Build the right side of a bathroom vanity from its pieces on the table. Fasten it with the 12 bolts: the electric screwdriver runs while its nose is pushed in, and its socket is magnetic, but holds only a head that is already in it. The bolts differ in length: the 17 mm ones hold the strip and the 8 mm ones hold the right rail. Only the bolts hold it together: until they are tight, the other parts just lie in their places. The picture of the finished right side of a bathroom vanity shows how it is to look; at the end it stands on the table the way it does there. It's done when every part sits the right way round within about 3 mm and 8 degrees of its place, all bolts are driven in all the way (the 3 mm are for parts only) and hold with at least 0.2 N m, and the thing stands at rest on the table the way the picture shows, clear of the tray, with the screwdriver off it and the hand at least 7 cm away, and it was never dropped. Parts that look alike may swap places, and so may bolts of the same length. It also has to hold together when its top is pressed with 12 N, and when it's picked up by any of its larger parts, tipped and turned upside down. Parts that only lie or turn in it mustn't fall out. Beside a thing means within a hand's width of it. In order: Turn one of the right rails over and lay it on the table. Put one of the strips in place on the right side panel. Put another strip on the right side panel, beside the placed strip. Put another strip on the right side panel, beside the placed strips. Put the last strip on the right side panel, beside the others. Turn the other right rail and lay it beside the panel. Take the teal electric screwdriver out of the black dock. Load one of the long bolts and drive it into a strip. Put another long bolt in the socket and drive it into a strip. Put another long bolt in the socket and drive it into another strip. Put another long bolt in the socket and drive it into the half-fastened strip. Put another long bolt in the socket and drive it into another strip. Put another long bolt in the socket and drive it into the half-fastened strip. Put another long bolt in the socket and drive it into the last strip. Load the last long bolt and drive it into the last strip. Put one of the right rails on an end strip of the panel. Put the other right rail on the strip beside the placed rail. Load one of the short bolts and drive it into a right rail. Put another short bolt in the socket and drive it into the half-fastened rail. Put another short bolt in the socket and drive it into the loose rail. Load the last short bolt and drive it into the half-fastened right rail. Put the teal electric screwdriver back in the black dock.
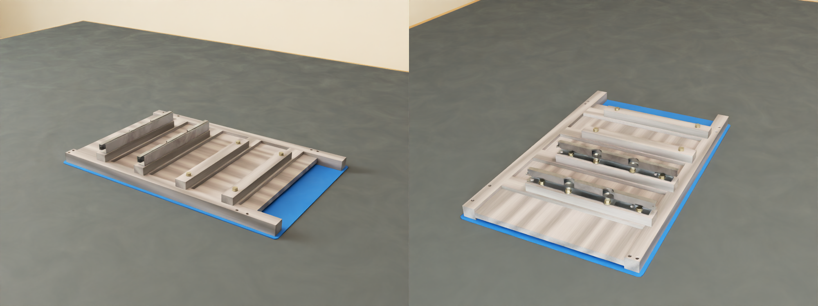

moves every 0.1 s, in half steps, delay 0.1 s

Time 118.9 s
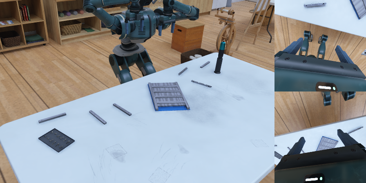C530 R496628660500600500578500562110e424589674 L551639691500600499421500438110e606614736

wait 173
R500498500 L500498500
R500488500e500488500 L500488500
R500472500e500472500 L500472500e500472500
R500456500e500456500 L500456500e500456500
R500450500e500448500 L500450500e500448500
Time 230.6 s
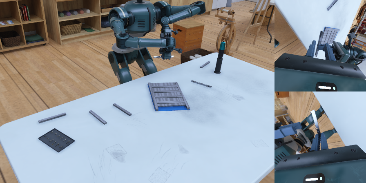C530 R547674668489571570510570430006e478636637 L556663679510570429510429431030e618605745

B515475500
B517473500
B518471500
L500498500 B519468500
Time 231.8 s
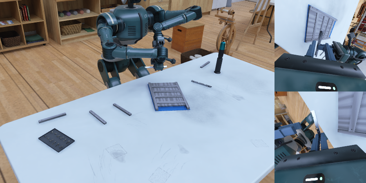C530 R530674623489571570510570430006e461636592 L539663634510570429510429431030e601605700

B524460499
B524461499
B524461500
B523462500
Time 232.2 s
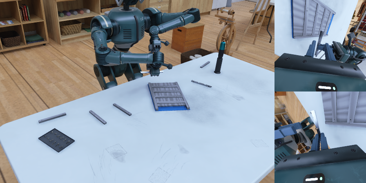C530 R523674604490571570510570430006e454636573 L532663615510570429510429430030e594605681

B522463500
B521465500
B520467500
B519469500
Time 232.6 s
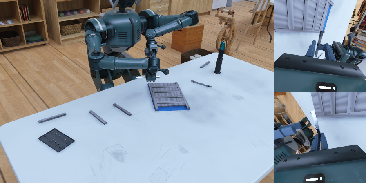C530 R516674587490571570510570430006e448636556 L525663597510570429510429430030e588605664

B518471500
B517473500
B515476500
B513479500
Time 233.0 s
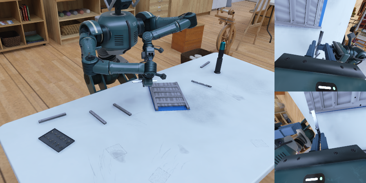C530 R511674573490571570510570430006e443636542 L520663583510570429510429430030e583605650

B511481500
B509484500
B507487500
B506491500
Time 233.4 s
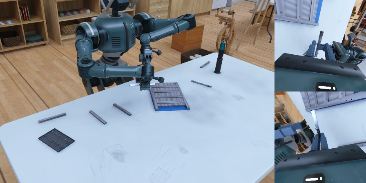C530 R508674564490571570510570430006e439636533 L517663574510570430510429430030e579605641

B504494500
hold
hold
hold
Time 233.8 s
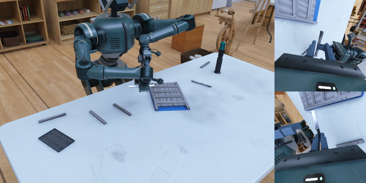C530 R507674561490571570510570430006e438636530 L516663571510570430510429430030e578605638

hold
hold
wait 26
L501498502501498502500
L507492508500496504500
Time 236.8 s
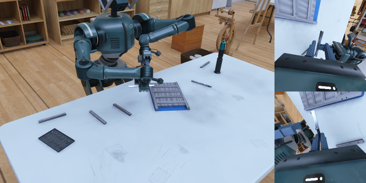C530 R507674561490571570510570430006e438636530 L516663572510570429510429430030e578605638

L515480517501490509500
L525464529501482518500
L534452540503476524500
R498504501496500500500 L541448545504474526500
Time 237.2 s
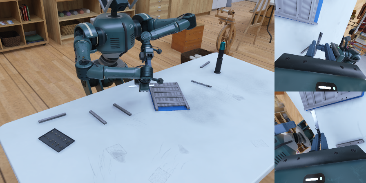C530 R507674561490571570510570430006e438636530 L519659575510571431520430431030e581603644

R495508503490500499500 L542448547506472525497
R492512510480500498500 L542450547507470526500e516484588
R488518512472502496500 L542450547504470526507
R485524514466502495500 L542448547504470526500
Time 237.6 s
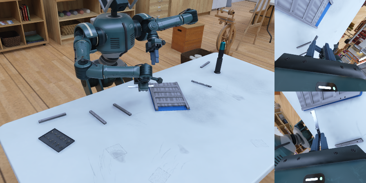C530 R506676562490576564510565424006e437635530 L528648585509576435547439436030e586600662

R483528515465502496500 L541450545506470525500
R483530515465500496500 L541452545506470525500
R485532514465500496500 L541454545505470523500
R484532512465502496500 L542458547505470523500
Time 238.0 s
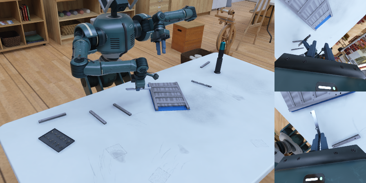C530 R502682565494590542511543410006e432632529 L537637595508579439570452447027e587601680

R484534512465502496500 L541460548506468522500
R485540514467502496500 L539464549506468522500e490504557
R487548513469502495500 L540466546505468520500
R487556510472500496500 L542468547505468520500
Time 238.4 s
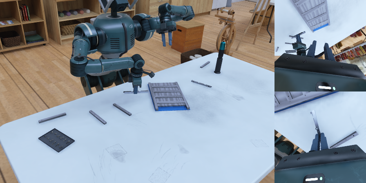C530 R499690568497598518511518402006e432631528 L546628605508583444587467464027e586603694

R491556508477500497500 L542470547505468520500
R494544506485500498500 L541476545505466520500
R497530502492500498500 L541480545505466520500
R498516501 L542482547505466520500
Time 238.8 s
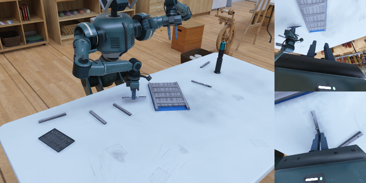C530 R497701569499600501511501401006e435634529 L555622615508586449597483486027e583607704

R500508500 L542482547507466519500
L541486545506466517500
R500500500 L540490543506466517500
L541492545506466517500
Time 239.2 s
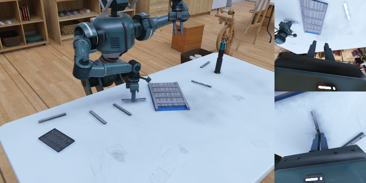C530 R497703569500600500511500401006e435635529 L566618626507589455599499514027e581612712

L541496545506466517500
L540500543507466515500
L539502544507466515500
L540506546507464515500
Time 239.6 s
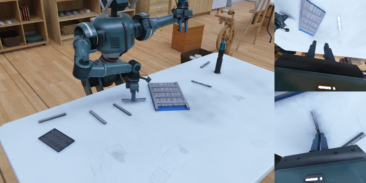C530 R497703569500600500511500401006e435635529 L574617635506591459593509535027e579615716

L541510548507464515500
L541514548507464515500
L541518548507464515500
L542522547506464513500
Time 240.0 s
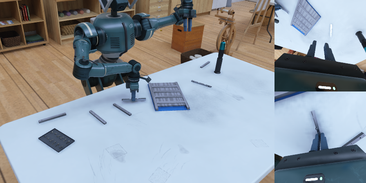C530 R497703569500600500511500401006e435635529 L582619645506593465579517559027e576619721

L541526545506464513500
L539530544507464512500e487524517
Re502496499 L540532543507464512500
L541536545507464512500
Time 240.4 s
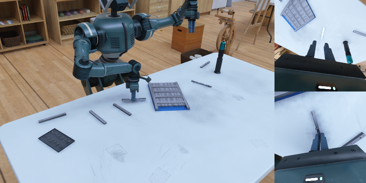C530 R497703569500600500511500401006e435636529 L591625655505595470558522578027e573624726

L540538546506464510500e482520520
L540544546506464510500
L542546547508462509500
L542548547508462509500
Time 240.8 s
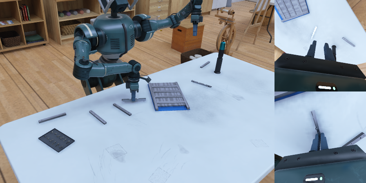C530 R497703569500600500511500401006e435635529 L601635667503597477530521593027e568629731

L541552548507462508500e472504524
L542554550507462508500e472494526
L540554551506464506500
L540558551507464508500
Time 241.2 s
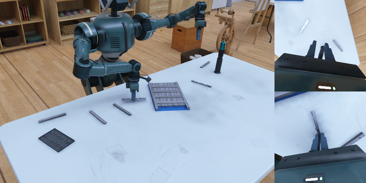C530 R497703569500600500511500401006e435634529 L609644676503598482505518598027e563628735

L541558548506462506500
L540564546508462505500
L541566545508462505500
L543566544508462505500
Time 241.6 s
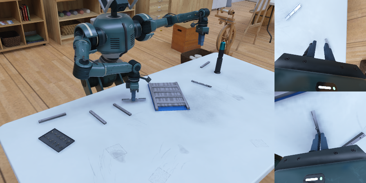C530 R497703569500600500511500401006e435635529 L617657687502599487477513596027e560628738

L542568547508462505500
L541568545507462503500
L541570545508462502500
L541572545508462502500
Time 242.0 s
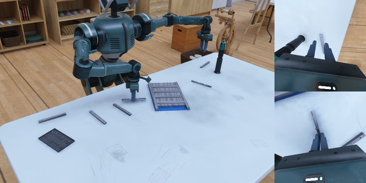C530 R497703569500600500511500401006e435635529 L626672697501600493450507587027e560627738

L540578543508464502500
L536584541507468500500
L530582534504472500500
L520566521504482500500
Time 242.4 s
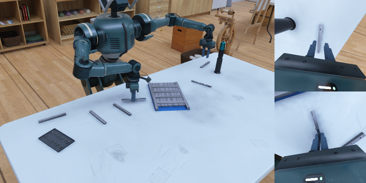C530 R497703569500600500511500401006e435635529 L634689707500600499429501571027e564626734

L511546510502490499500
L504524502
L500510500
hold
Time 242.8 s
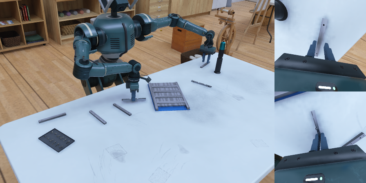C530 R497703569500600500511500401006e435635529 L637700710500600500423500564027e567625731

hold
hold
hold
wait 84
R500492500 L505498504
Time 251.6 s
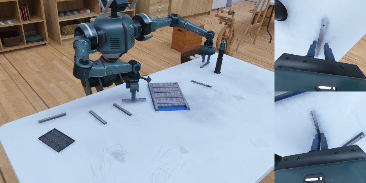C530 R497703569500600500511500401006e435635529 L637700710501600500423500564027e567625731

R500484500 L509498511
R500470500 L517498520500498500500
R500458500 L521502527
R500468500 L518504522
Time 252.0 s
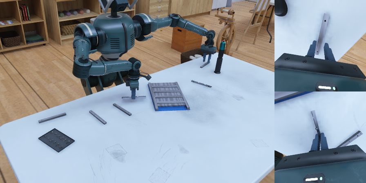C530 R497698569500600500511500401006e435633529 L639699713500600500423500563027e568625731

L510504513
R499512498 L504502507
R499530498
R499534498
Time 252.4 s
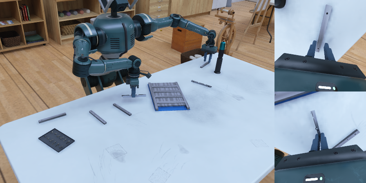C530 R497697569500600500511500401006e435632529 L641700716500600500423500563027e570625729

R500528500
R503518501
R503510501
R500504500
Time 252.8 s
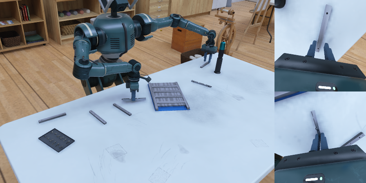C530 R497703569500600500511500401006e435635529 L641700715500600500423500563027e570625729

hold
hold
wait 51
R500502500 L500506500
R500506500500502500500 L500512500
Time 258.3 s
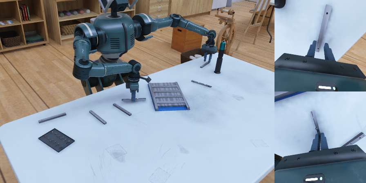C530 R497703569500600500511500401006e435635529 L641700715501600500423500563027e570625729

R500508500 L502516499
R500508500 L502516499
L500512500
L499506498
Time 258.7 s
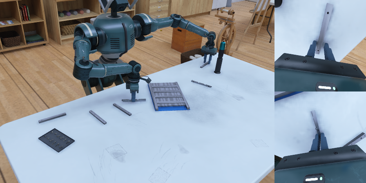C530 R497704569499600500510500400006e435636529 L641703715500600500423500563027e571625728

L499502498
hold
L500500500501500502473
hold
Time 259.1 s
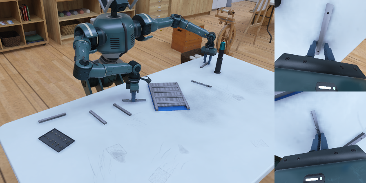C530 R497704569499600500510500400006e435636529 L641704715500600500423500563027e571625728

hold
hold
hold
hold
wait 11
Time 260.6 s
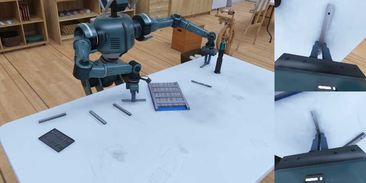C530 R497704569500600500510500401006e435636529 L641704715500600501423499563013e571625727

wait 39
R500504500500500500515
R500504500500500500509
hold
hold
R500496500 L500496500
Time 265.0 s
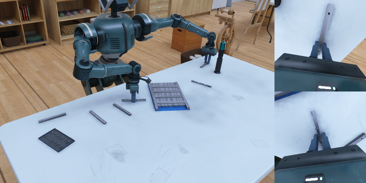C530 R497705569499600500510500400015e435636530 L641704715500600501423499563013e571626727

R500484500 L500486500
R500472500502500499512 L499472498
R504460502 L498454497500502500500
R510456505507504496500 L493446485497506502500
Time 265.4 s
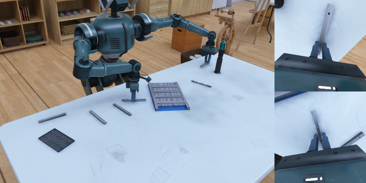C530 R497701569500600500510500400022e435634529 L641700715500600501423499563013e570625729

R522460510513510490500 L478456467488512507500
R532470514521514485500 L462472448482518513500
R539474518526518484500 L453480437477522516500
R543472521529518482500 L451482431474524516500
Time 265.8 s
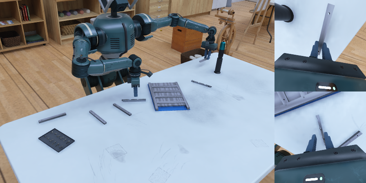C530 R501693571507599509504509400027e433633529 L637692709495600494428501569013e568625731

R543470521530518484500 L450482429472524515500
R540472520530518484500 L452480428471524513500e496508505
R542472519531518486500e491514501 L451482427470524511500
R542470519531518486500 L448482426470524511500e495508503
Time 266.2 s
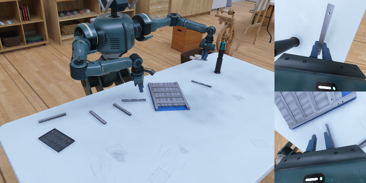C530 R510687576521594528493530405027e431636529 L627688694482596476441509580013e567625732

R545468520531518486500 L448480426468524510500
R544472518534516487500 L448482426468522510500
R544472518535516488500 L448482426466522509500
R541472517535516488500 L448484426466520509500
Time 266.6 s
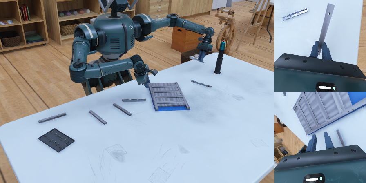C530 R520681580534582546486553416027e430640529 L616685678470587460455524586013e566626733

R539472518533514489500 L448484429466520506500
R538474517534512491500 L448484429465520505500
R540474516537512492500 L449484431465518505500e501508497
R540474516537512492500 L451484431464516503500
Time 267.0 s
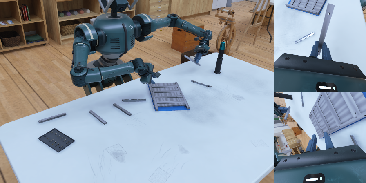C530 R528675583545566561482573434027e431646531 L605681662459573445466544583013e566627733

R541474517535510493500 L451482431463516501500
R542476519535510493500 L449484431462514502500
R545480524535510493500 L451486431462512502500
R545484529534508494500 L452486433463512501500
